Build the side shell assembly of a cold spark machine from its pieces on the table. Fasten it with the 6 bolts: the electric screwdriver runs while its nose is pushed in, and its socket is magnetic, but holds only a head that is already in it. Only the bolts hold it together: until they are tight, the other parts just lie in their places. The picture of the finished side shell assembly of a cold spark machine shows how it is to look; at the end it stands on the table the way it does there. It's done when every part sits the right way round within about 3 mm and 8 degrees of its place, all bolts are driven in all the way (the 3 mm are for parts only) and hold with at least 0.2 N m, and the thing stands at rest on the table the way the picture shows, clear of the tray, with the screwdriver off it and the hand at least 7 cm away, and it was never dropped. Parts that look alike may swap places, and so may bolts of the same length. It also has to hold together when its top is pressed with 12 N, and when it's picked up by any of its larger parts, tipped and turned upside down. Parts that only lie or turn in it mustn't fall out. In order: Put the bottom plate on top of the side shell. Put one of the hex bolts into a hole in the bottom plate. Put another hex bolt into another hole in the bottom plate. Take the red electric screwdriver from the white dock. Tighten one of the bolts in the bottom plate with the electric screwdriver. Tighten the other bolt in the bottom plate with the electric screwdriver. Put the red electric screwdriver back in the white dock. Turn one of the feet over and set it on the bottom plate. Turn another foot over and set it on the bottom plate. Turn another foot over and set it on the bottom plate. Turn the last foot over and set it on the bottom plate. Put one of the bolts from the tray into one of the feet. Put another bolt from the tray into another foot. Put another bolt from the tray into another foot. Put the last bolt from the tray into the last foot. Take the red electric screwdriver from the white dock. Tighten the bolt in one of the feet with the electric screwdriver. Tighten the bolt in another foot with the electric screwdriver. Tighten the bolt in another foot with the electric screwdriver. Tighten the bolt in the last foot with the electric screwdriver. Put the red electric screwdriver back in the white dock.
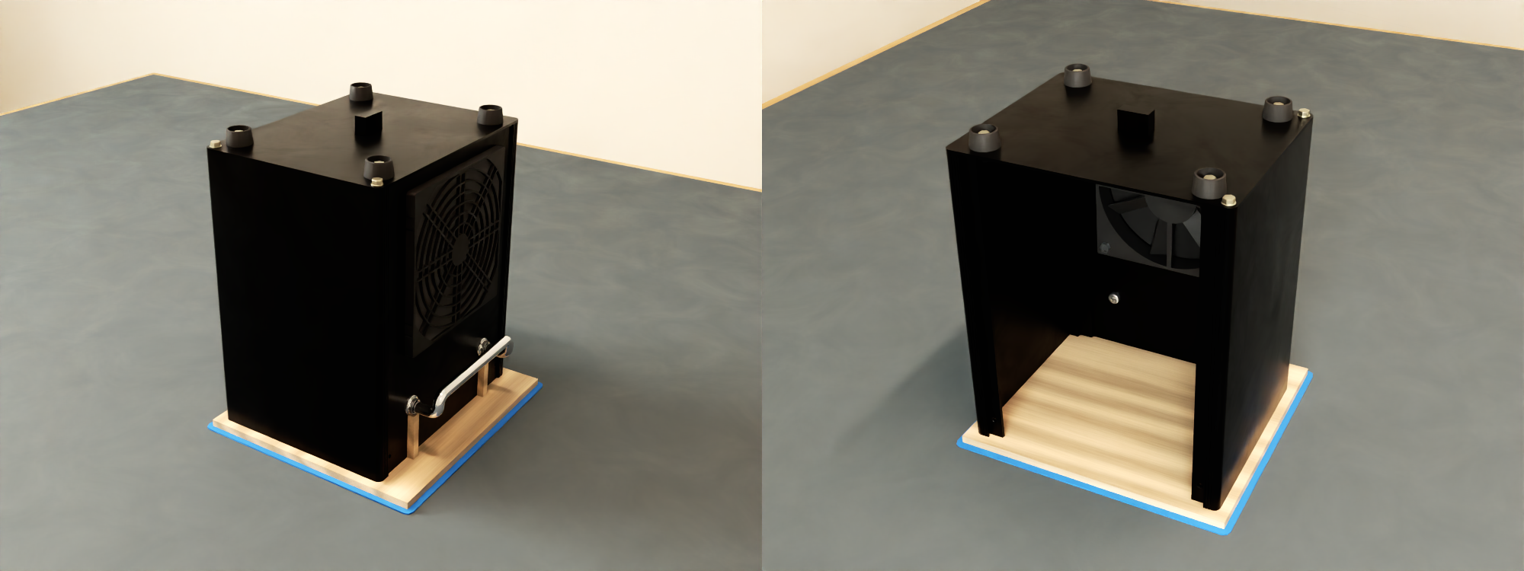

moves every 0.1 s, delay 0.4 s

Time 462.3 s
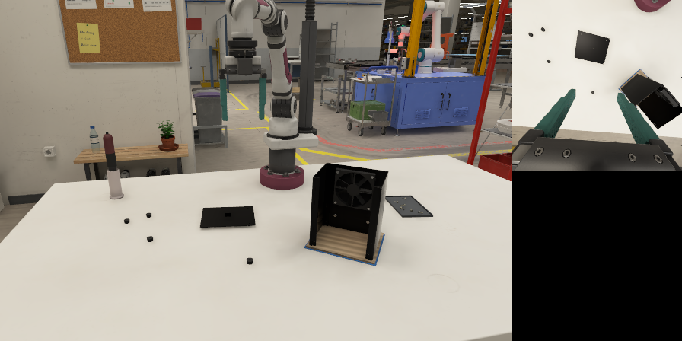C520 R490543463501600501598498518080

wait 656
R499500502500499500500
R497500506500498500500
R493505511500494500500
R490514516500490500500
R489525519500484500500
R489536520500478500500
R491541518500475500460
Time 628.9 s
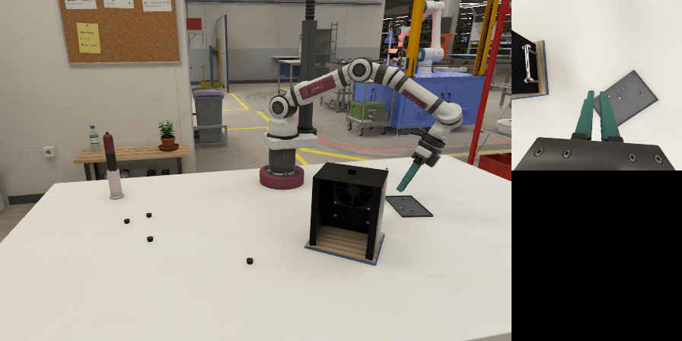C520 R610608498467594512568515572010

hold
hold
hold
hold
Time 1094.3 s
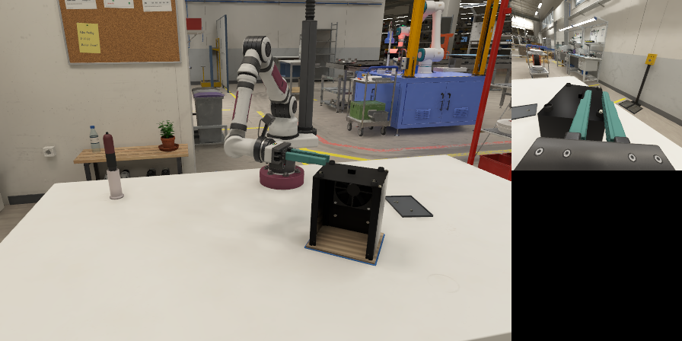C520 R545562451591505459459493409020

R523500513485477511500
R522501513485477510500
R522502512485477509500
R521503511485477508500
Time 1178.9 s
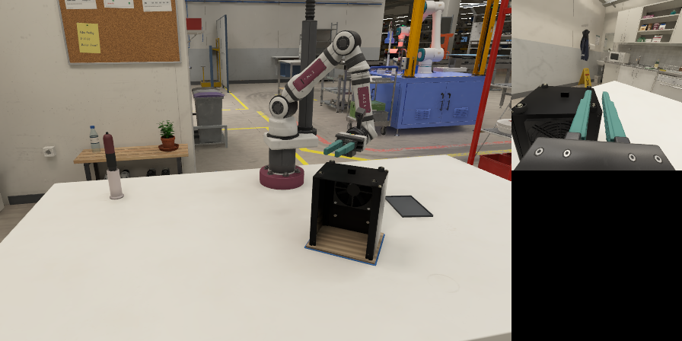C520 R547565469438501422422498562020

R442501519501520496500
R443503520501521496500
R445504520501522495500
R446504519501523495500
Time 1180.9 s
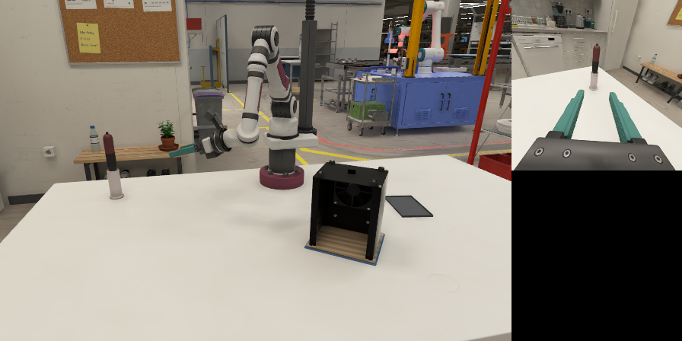C520 R433576506413530539541500591048

R450509518
R451509518
R453510518
R459509516
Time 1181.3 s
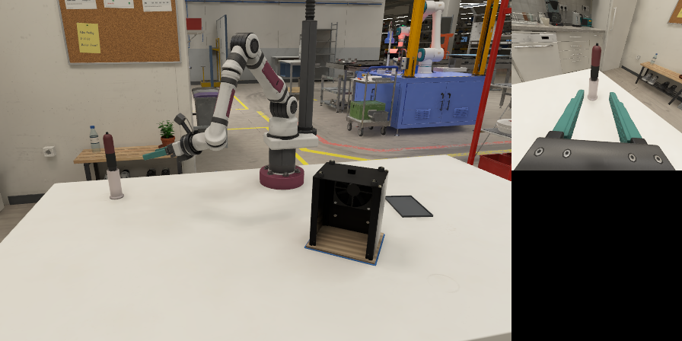C520 R408581515414530541543500590048

R468507512
R478505507
R487504504
R495502502
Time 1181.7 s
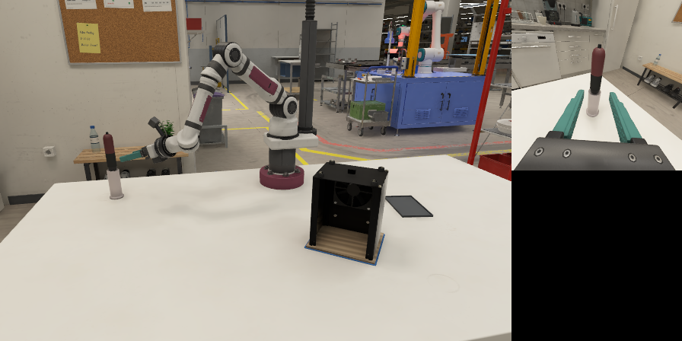C520 R389585523414530541543500590048

hold
hold
hold
hold
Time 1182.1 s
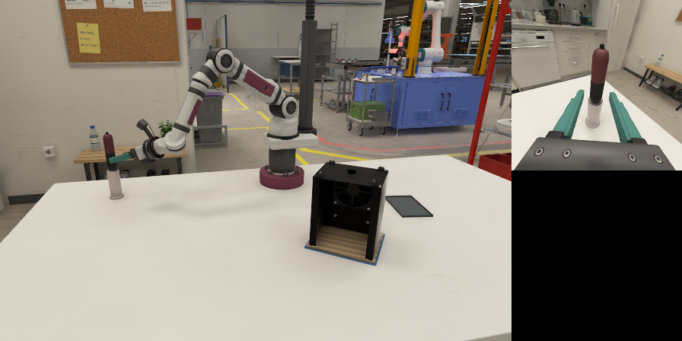C520 R382586525414530540542500591048

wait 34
R499501501
R496501502
R491502504
R484505507
R480507508
R480508508
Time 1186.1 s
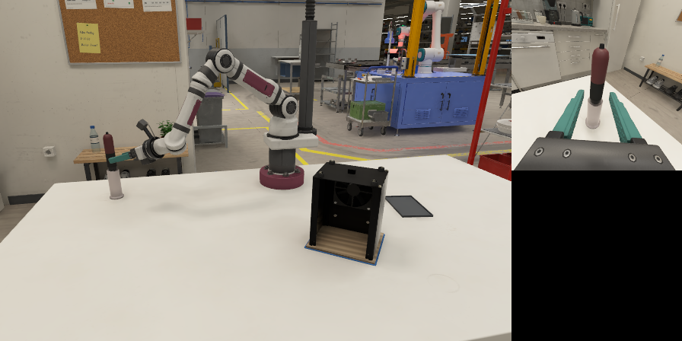C520 R382587525413530540542500591048

R484507507
R489504505
R492502503
R495501502
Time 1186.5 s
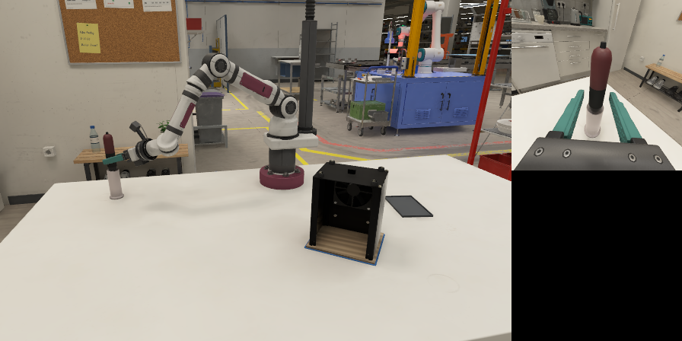C520 R374589529414530540542500591048

R497501501
hold
hold
R500500500500499500460
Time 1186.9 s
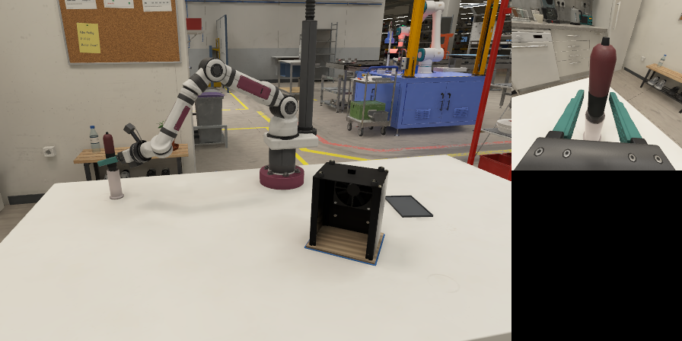C520 R370591530414530540542500591048

R500500500500500500460
R500500500500500500460
R500500500500500500468
R500500500
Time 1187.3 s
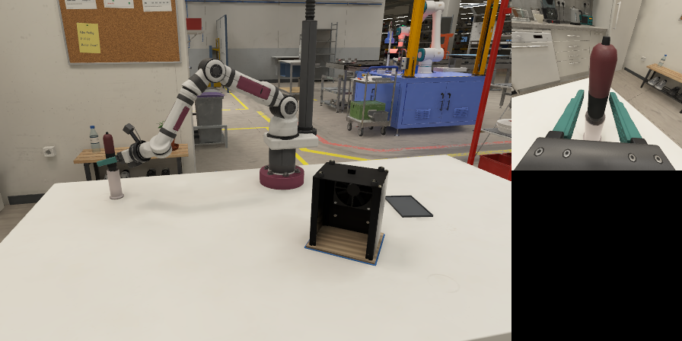C520 R369591530413530539541500591047

hold
hold
hold
hold
hold
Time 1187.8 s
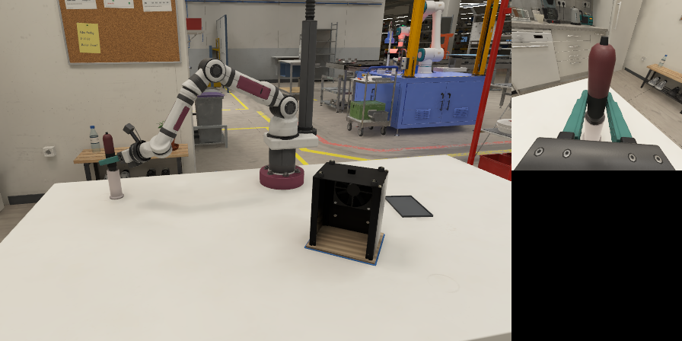C520 R369591531413530540542500591031

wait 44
R500498500
R500496500
R500490500
R500483500
R499475500
R499469500
R500467500
R501467501
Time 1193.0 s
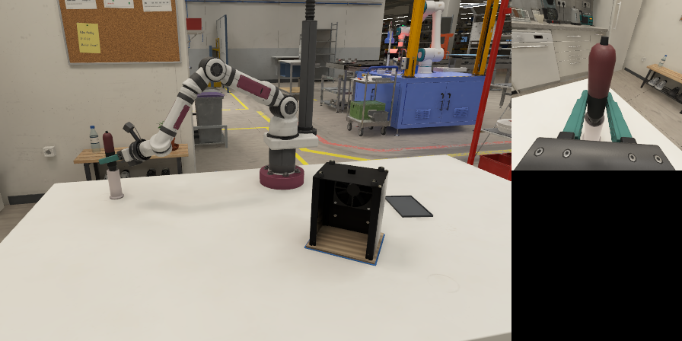C520 R369589531413530540542500591031

R501467500
R501467499
R510470493
R523476485
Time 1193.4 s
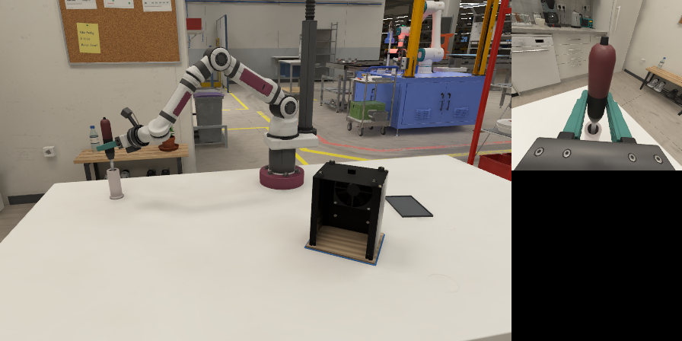C520 R369575531413530540542500591031

R534483478
R541488474
R543491472
R543492472
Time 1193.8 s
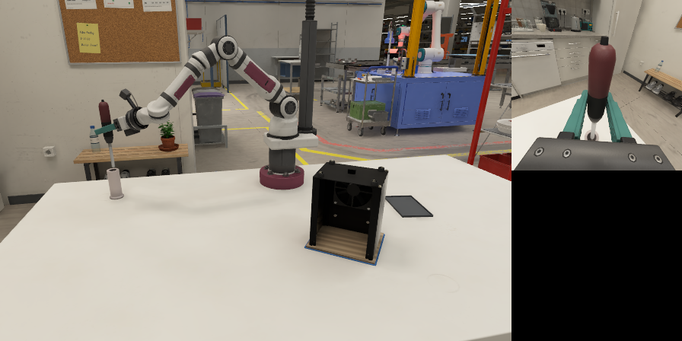C520 R373562529413530539541500591031

R543492472
R542491472
R542491472
R542492472
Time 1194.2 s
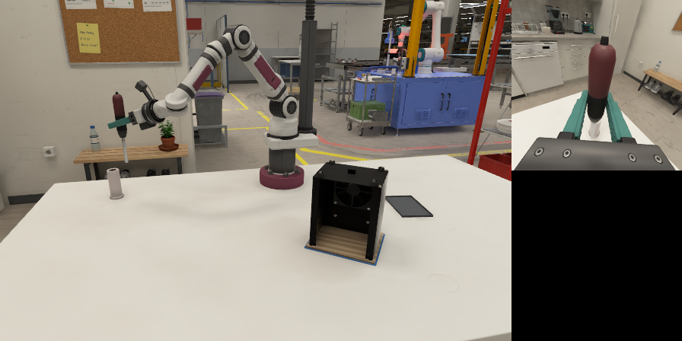C520 R391556517413530539541500591031

R543493473500500500500
R545493474500499501500
R545492473500497501500
R544491472501495502500
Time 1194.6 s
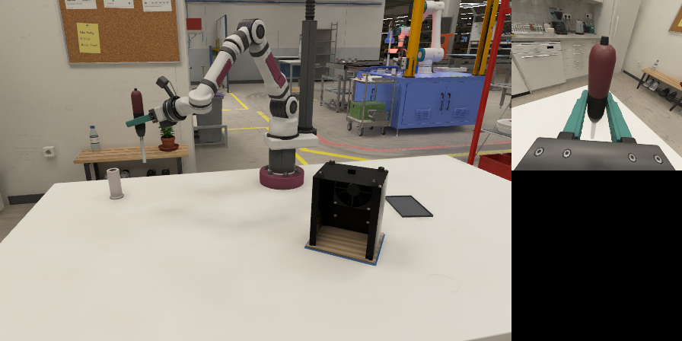C520 R409552505413530539541500591031

R544491472501493503500
R545492471500492504500
R545493471500492503500
R545493472500491503500
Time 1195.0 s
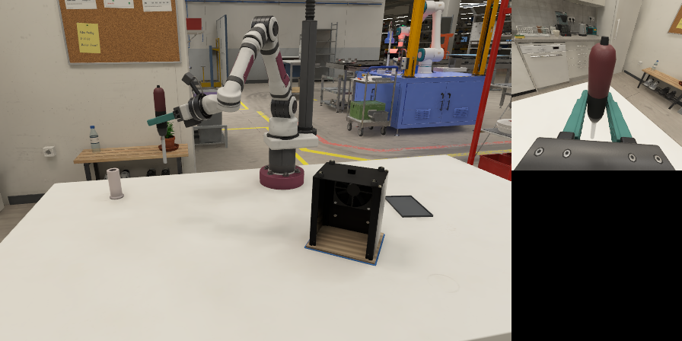C520 R429549493411529536538501592031

R545492472499490503500
R545492471499490503500
R544492471498490502500
R543492471498489502500
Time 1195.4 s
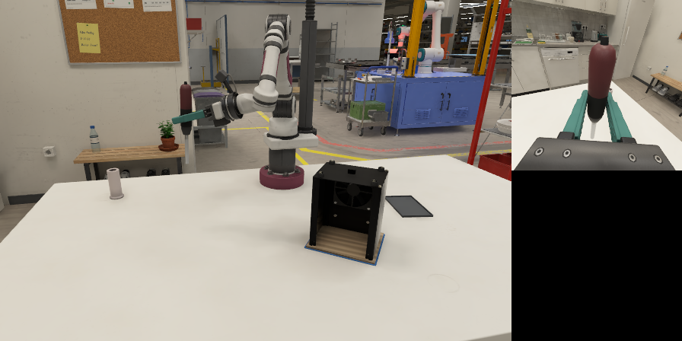C520 R449545481406524525526502596031

R544492471498488501500
R546493472498488501500
R547494472498488500500
R548495473498488499500
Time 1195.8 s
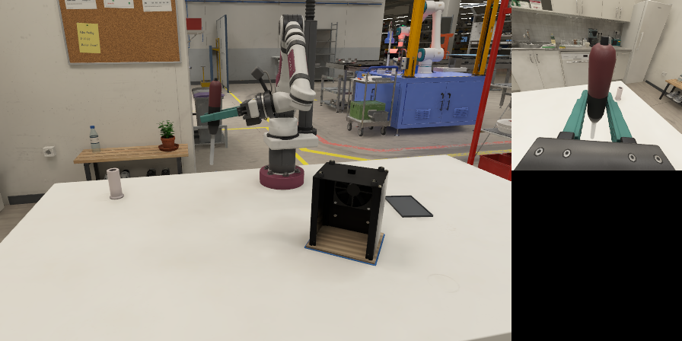C520 R469542469403521510511505599031

R549496474498488498500
R549496473499488497500
R549497475500488497500
R550498478500487497500
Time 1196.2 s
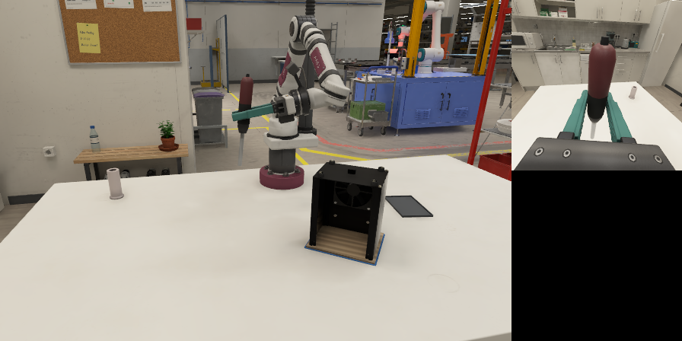C520 R489539457402520493494508600031

R551499479500487496500
R552499478500488495500
R552500479500489496500
R551500481501489496500
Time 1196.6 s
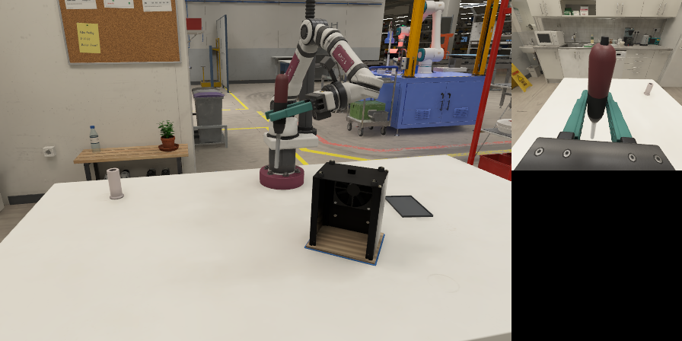C520 R508537447405524478480509598031

R550500482502489496500
R549500483502490496500
R543502485501492497500
R533504489500494498500
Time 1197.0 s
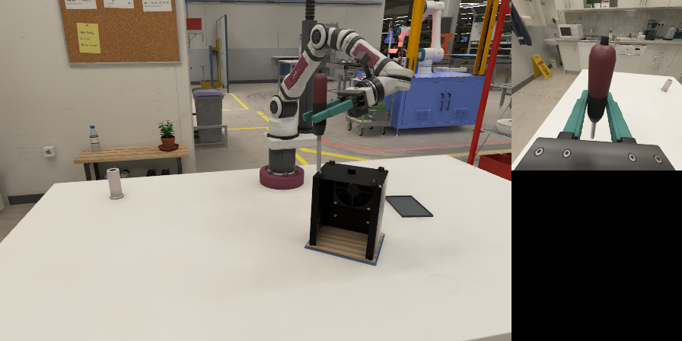C520 R533537438413530462463510592031

R520505493500496499500
R508505496
R502504498
hold
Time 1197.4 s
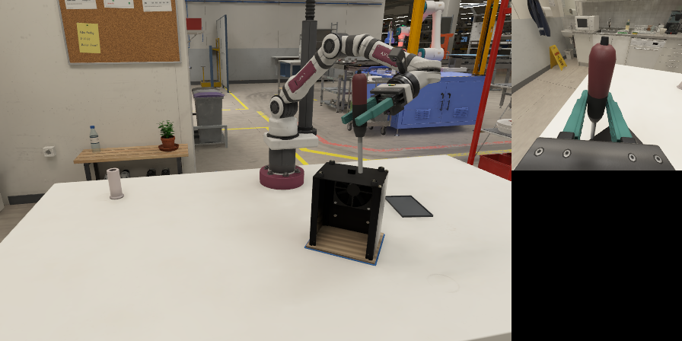C520 R552538431420536453453510588031

hold
hold
hold
hold
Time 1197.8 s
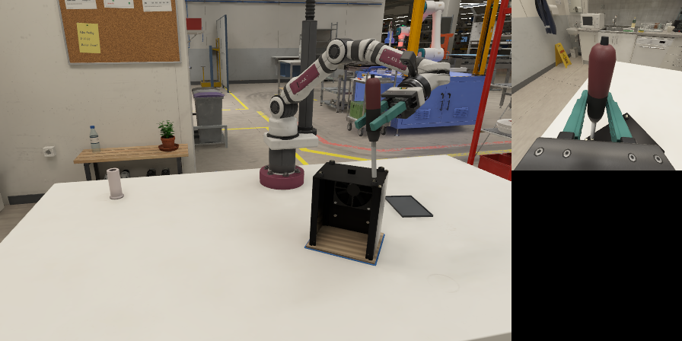C520 R556539430421537451451510586031

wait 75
R500501501
R500503501
R500503500
R500503500
R500502500
R500502500
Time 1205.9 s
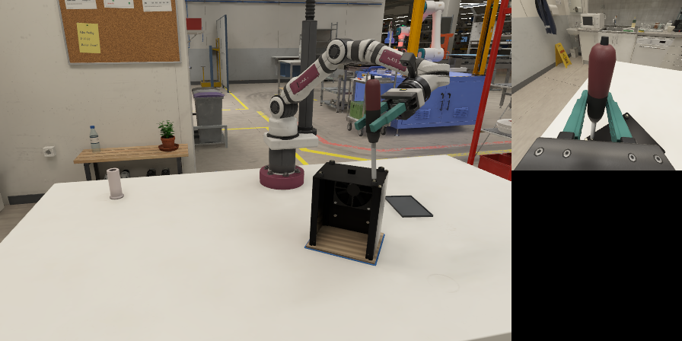C520 R556540430421537450450510586031

hold
hold
hold
hold
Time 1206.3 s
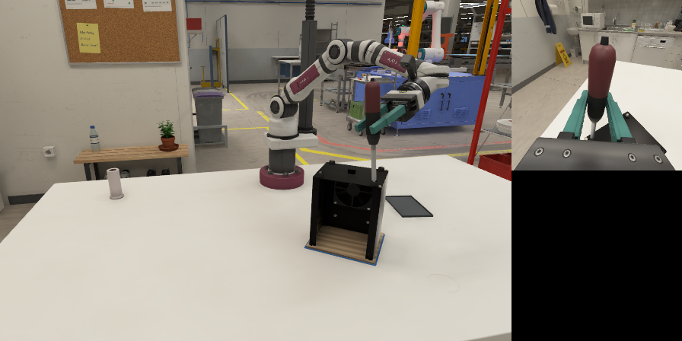C520 R556541430421537450450510586031

hold
hold
hold
hold
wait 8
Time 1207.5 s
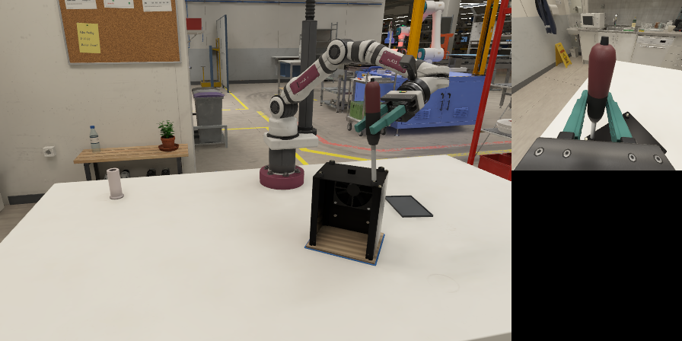C520 R556541430421537450450510586031

hold
hold
hold
hold
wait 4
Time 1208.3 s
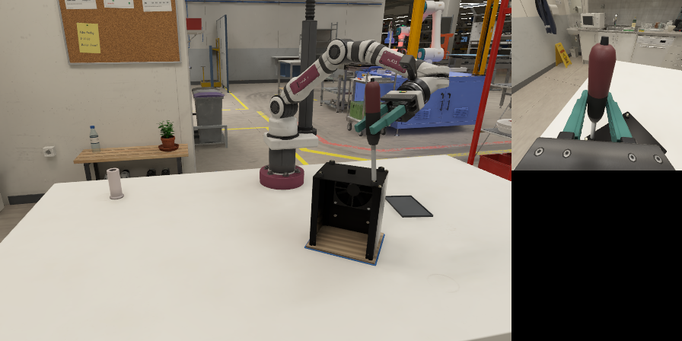C520 R556541430421537450450510586031

hold
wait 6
R500500501
R500498501
R500497500
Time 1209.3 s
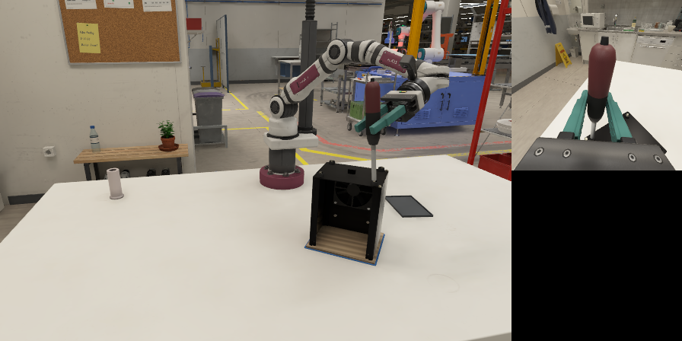C520 R556541430421537450450510586031

R500497500
R500498500
hold
hold
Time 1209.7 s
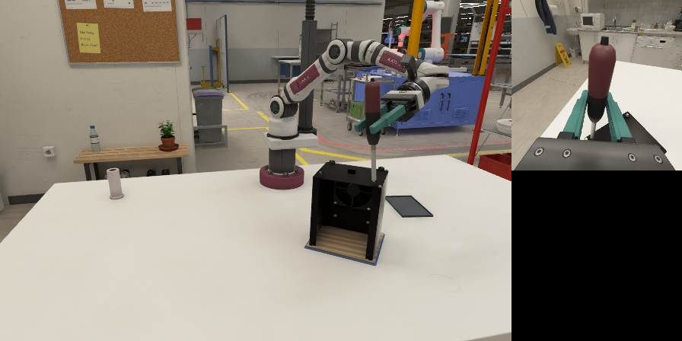C520 R556541430421537450450510586031

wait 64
R500501500
R500502500
R500502500
R500502500
